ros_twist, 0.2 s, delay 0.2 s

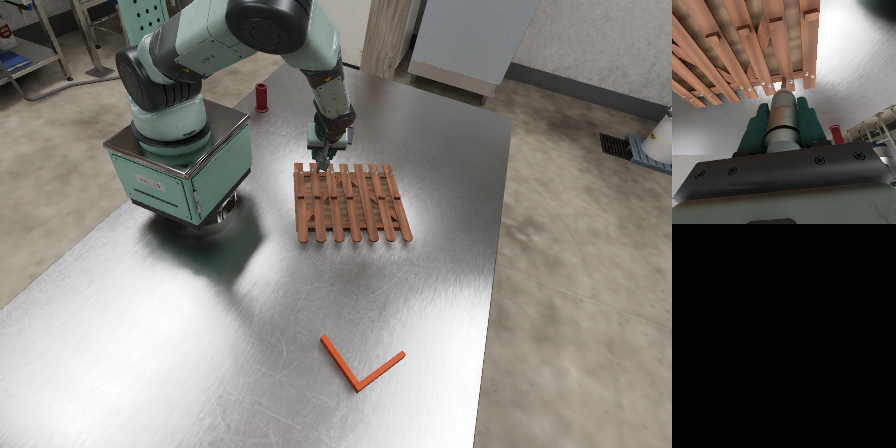R 274 186 148, -21 41 -89, -89 -46 -1, 33. Camera 527 -560 773, -16 64 -75, 92 37 12

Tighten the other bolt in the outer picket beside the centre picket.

twist: {linear: {x: -0.012, y: 0.022, z: 0.027}, angular: {x: -0.13, y: -0.04, z: 0.00}}
gripper: {position: 0.023}
